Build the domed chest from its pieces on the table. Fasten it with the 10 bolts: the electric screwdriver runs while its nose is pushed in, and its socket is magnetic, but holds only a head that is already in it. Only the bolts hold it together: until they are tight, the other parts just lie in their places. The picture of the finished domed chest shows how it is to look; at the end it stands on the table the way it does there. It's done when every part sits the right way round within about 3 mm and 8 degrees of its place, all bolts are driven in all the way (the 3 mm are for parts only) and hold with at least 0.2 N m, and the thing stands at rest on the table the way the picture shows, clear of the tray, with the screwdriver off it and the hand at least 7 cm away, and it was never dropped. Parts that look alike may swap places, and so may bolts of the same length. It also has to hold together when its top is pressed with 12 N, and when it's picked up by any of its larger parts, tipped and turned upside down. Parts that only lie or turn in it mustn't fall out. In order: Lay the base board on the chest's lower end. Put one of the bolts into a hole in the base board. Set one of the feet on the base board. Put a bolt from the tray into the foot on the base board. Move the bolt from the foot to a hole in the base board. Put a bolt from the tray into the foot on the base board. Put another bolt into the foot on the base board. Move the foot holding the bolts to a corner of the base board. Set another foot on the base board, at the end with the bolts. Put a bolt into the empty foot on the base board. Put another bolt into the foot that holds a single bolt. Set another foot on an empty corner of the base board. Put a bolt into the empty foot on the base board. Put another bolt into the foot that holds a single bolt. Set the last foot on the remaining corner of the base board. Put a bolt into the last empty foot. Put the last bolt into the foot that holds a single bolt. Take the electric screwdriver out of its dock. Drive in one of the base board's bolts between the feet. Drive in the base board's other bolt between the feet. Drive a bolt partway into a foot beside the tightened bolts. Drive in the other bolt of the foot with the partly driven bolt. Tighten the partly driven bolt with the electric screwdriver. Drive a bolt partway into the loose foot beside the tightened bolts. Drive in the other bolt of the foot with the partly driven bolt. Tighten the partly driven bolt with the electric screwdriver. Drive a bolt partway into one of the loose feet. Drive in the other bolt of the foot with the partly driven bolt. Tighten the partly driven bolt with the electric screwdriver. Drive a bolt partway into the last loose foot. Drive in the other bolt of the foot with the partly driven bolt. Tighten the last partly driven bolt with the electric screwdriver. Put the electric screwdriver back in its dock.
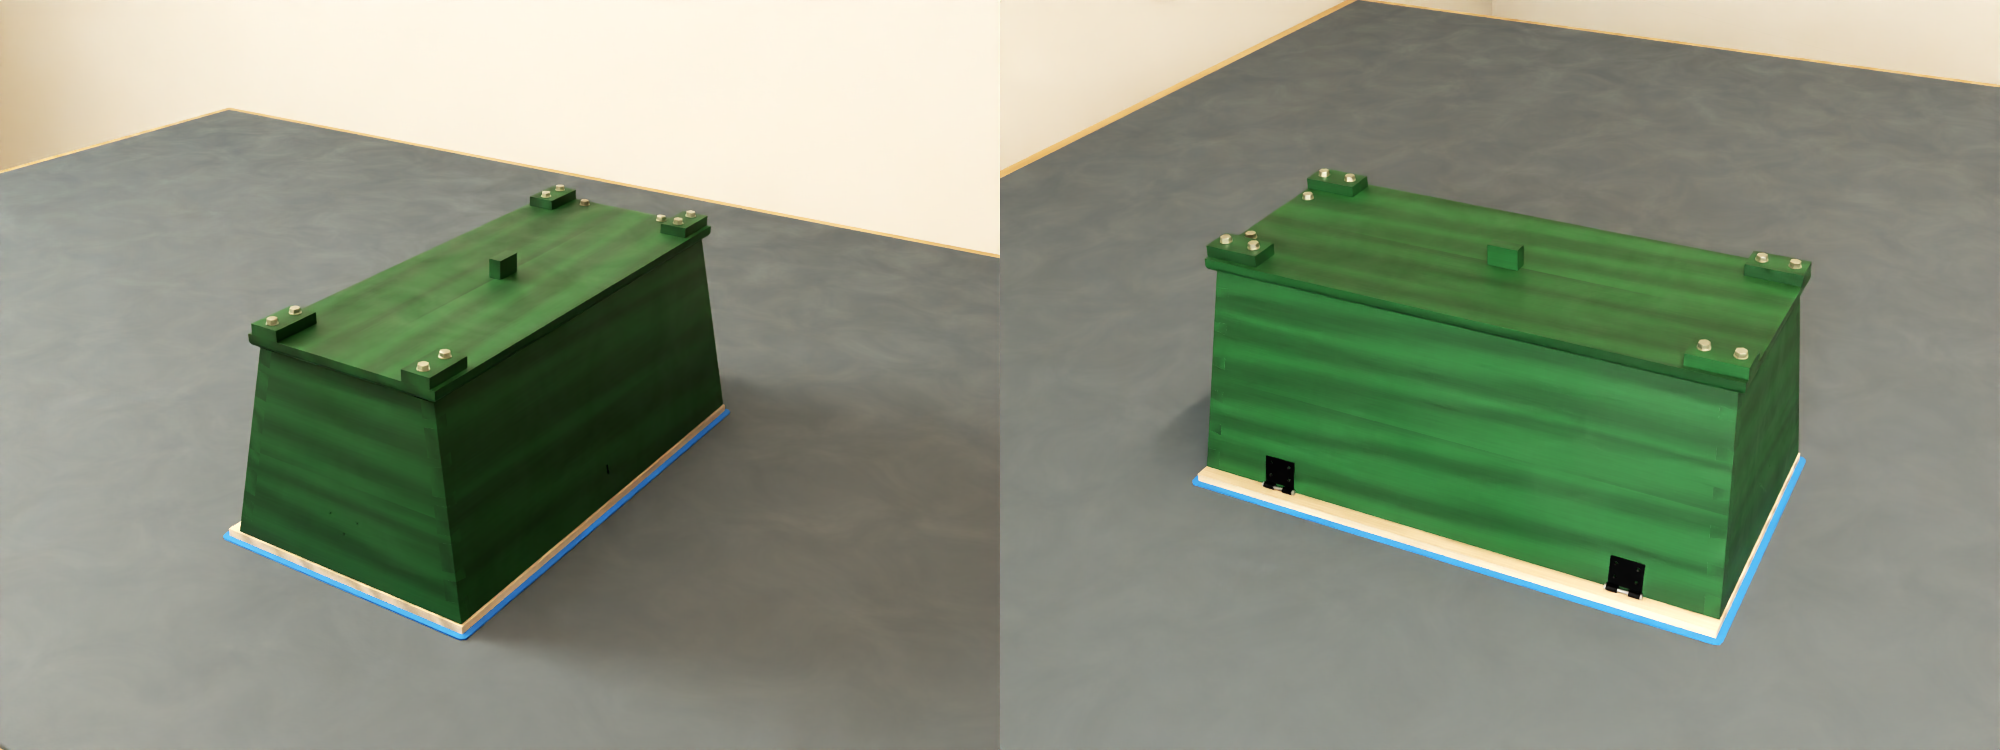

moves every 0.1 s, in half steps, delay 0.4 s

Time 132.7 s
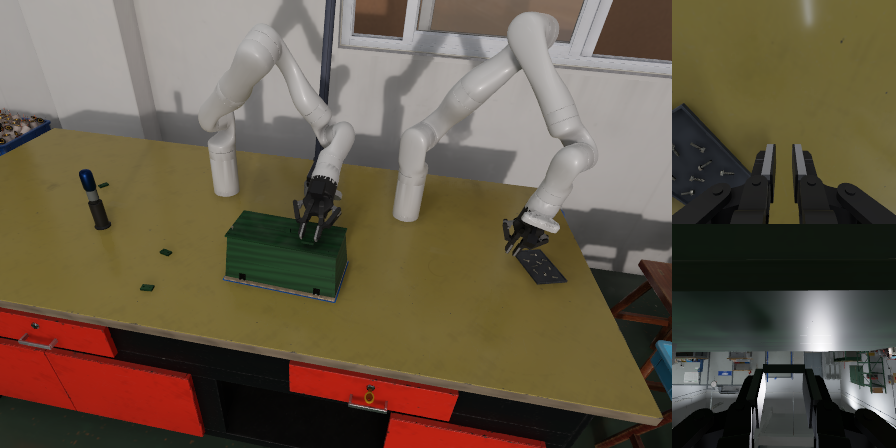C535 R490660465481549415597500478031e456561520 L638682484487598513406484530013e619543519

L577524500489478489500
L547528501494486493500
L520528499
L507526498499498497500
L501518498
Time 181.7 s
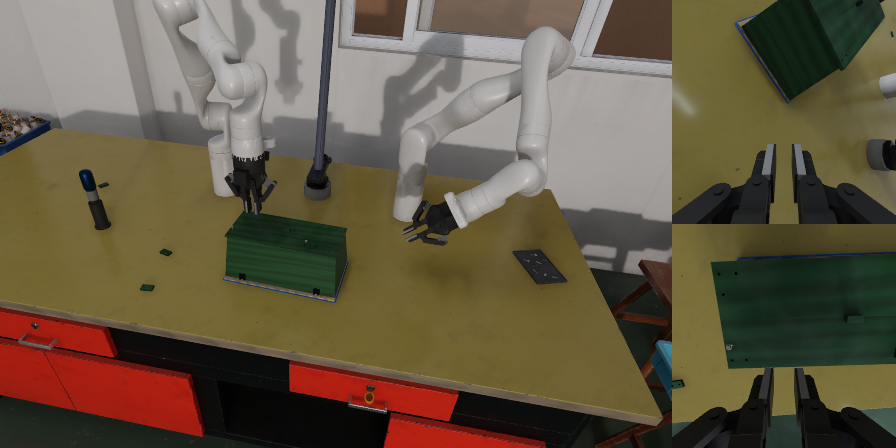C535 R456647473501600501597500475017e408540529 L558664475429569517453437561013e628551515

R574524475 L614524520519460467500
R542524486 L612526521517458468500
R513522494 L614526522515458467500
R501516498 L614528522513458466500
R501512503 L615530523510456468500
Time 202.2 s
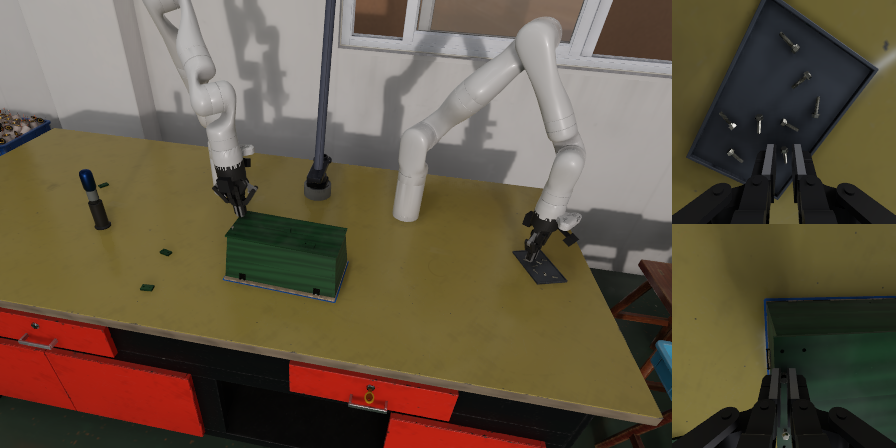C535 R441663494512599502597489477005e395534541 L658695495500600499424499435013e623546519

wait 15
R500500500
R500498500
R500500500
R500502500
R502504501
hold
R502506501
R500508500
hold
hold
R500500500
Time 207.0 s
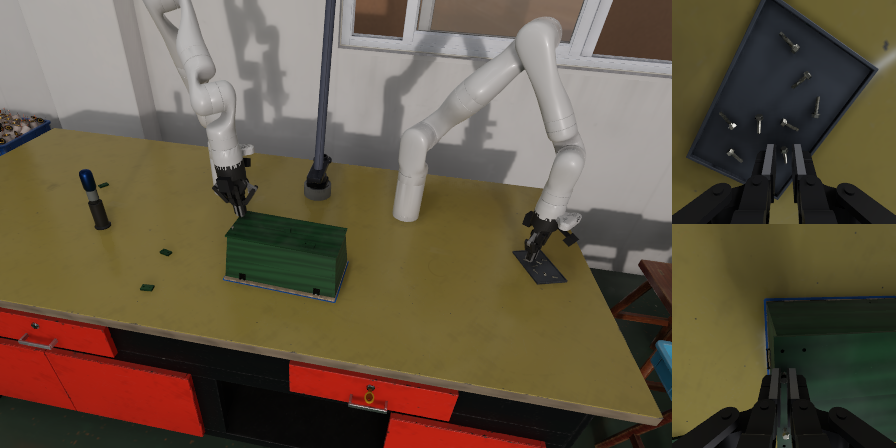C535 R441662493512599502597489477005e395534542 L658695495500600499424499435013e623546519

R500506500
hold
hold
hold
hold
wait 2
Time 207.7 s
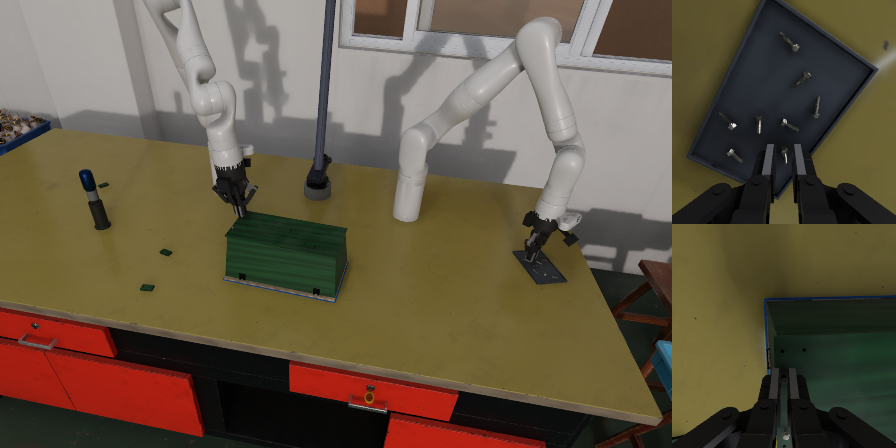C535 R441663493512599502597489477005e395534541 L658695495500600499424499435013e623546519

hold
hold
hold
hold
hold
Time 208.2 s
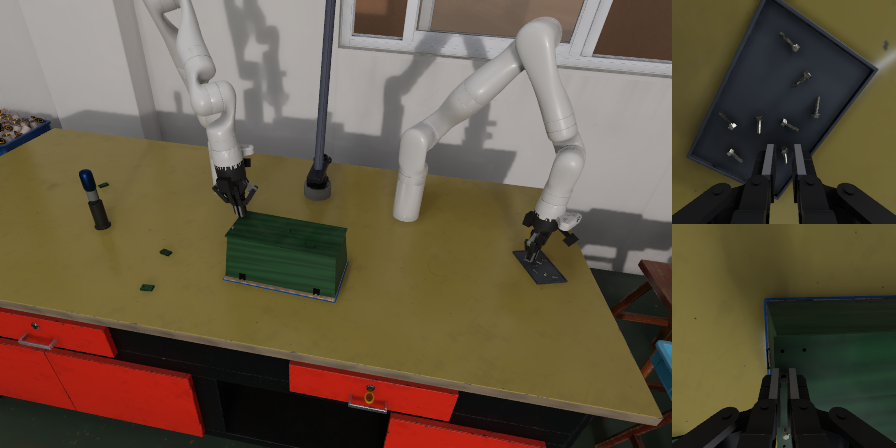C535 R440663493512599502597489477005e395534542 L658695495500600499424499435013e623546519

hold
hold
R500500500
R500496500
R500498500
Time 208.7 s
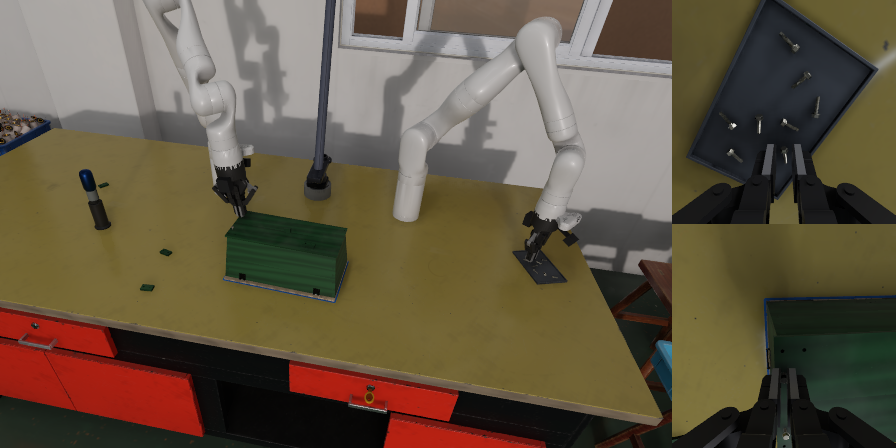C535 R440663493512599502597489477005e395534541 L658695495500600499424499435013e623546519

R500500500
R500504500
R500504500
R500504500
R500506500
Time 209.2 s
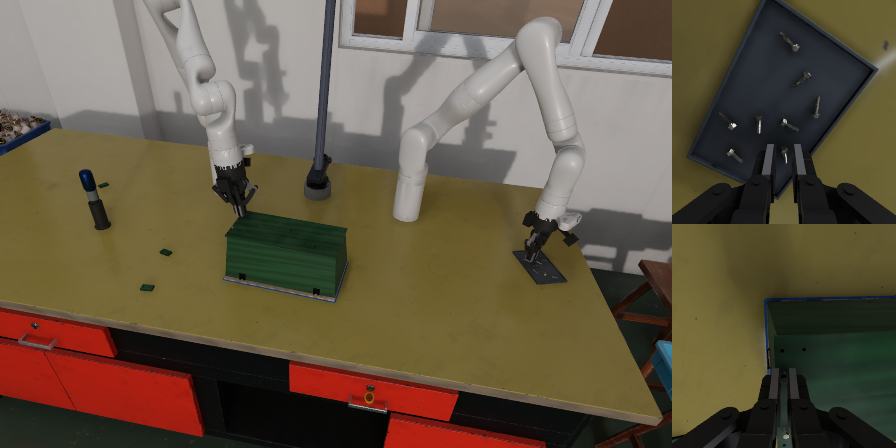C535 R441662493512599502597489477005e395534542 L658695495500600499424499435013e623546519

hold
R500500500
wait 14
R500498500
hold
hold
R500502500
hold
R500504500
R500504500
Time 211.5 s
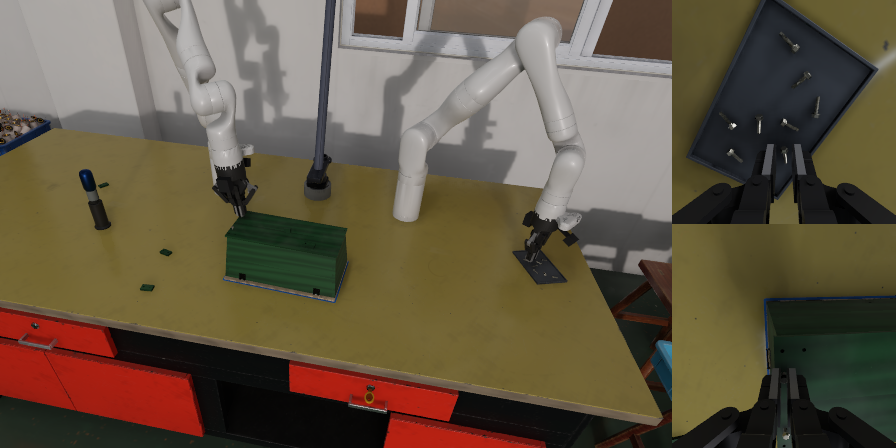C535 R441662493512599502597489477005e395534542 L658695495500600499424499435013e623546519

R500506500
hold
hold
hold
hold
hold
hold
hold
hold
hold
hold
hold
hold
hold
hold
R500500500
R500498500
hold
R500500500
R500502500
R500504500
R500506500
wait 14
R500504500
R500498500
hold
R502500501
R500502500
R500504500
R500504500
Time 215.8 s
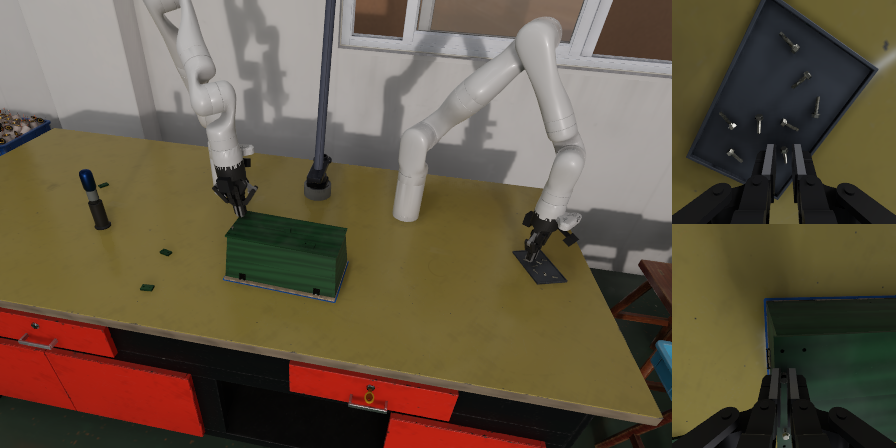C535 R441663493512599502597489477005e395534542 L658695495500600499424499435013e623546519

R500506500
hold
hold
hold
hold
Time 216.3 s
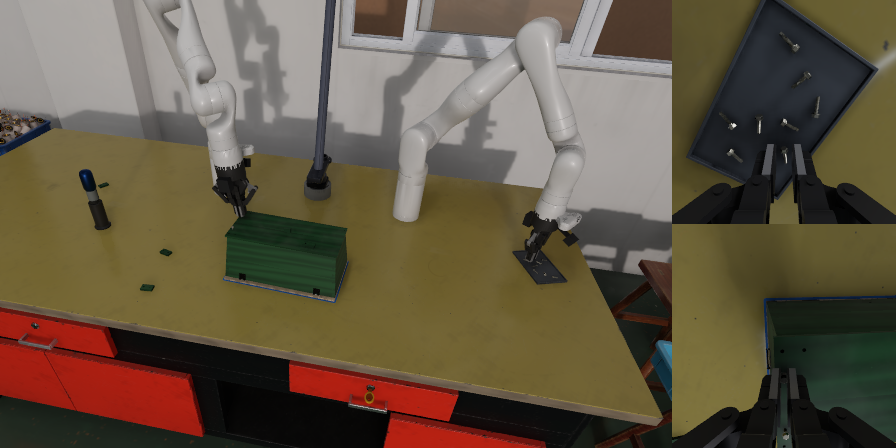C535 R441663493512599502597489477005e395534541 L658695495500600499424499435013e623546519

hold
hold
hold
hold
hold
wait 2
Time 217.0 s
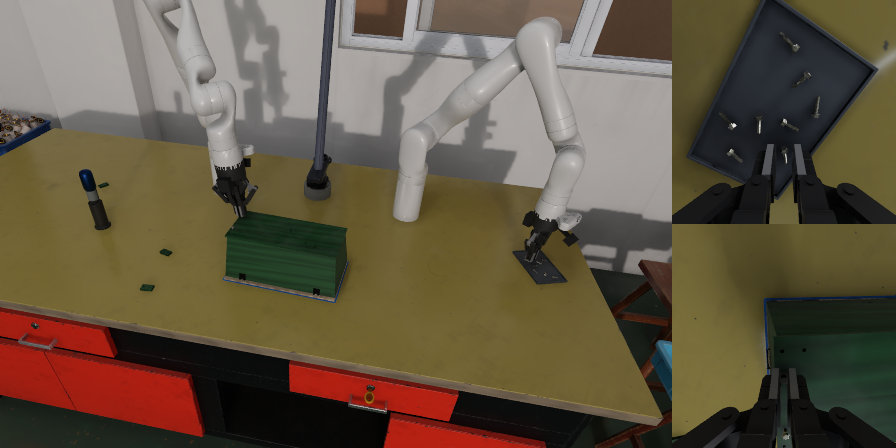C535 R441663493512599502597489477005e395534542 L658695495500600499424499435013e623546519

hold
hold
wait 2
R502500501
hold
R500500500
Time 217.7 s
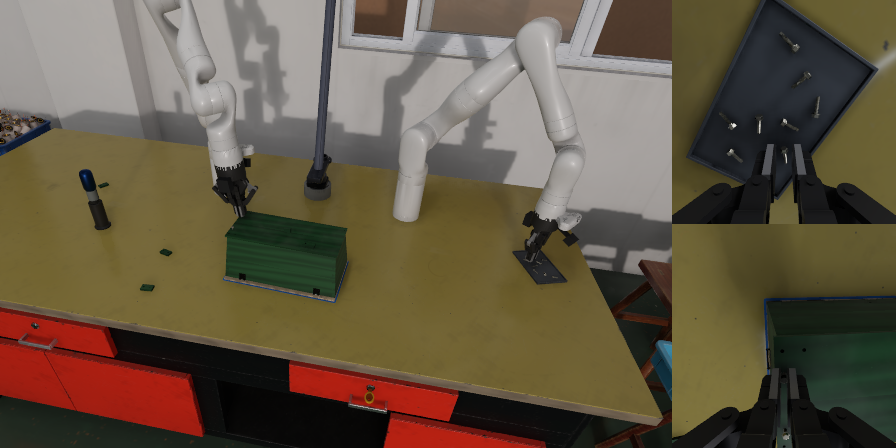C535 R441663493511599502597489477005e395534541 L658695495500600499424499435013e623546519

R500502500
hold
R500504500
R500506500
R500508500
hold
R500500500
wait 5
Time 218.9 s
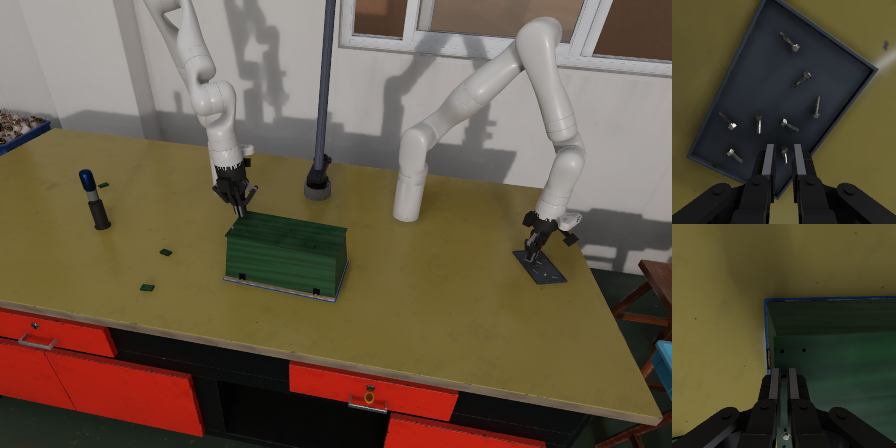C535 R441663494512599502597489477005e395534542 L658695495500600499424499435013e623546519

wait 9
R500498500
hold
hold
hold
R501502498
R501504498
R501504498
R501506498
hold
R500500500
hold
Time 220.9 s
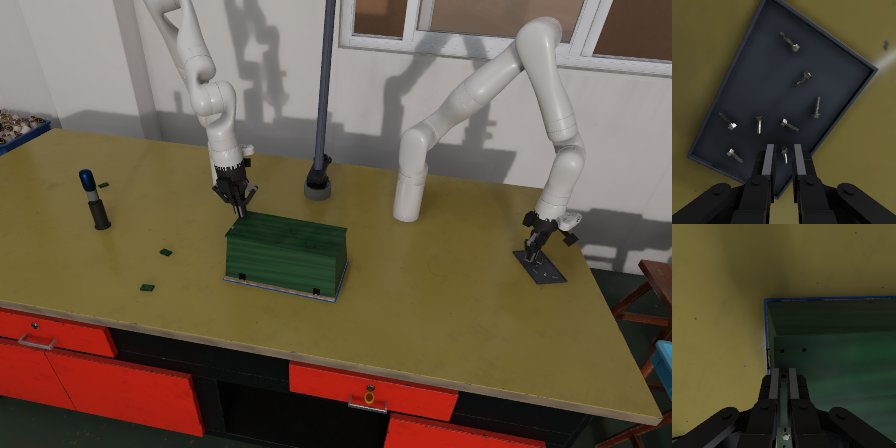C535 R441663493511599502597489477005e395534541 L658695495500600499424499435013e623546519

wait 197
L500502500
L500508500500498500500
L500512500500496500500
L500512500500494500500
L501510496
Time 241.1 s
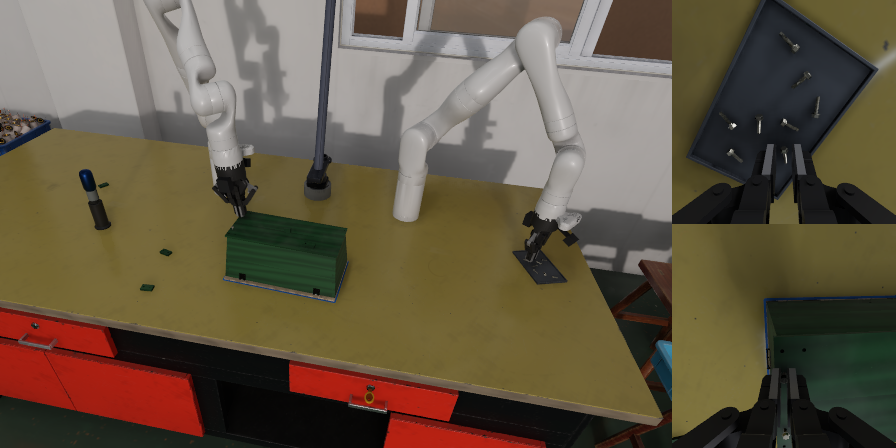C535 R441663493512599502597489477005e395534542 L658695495501600499424499435013e623546519

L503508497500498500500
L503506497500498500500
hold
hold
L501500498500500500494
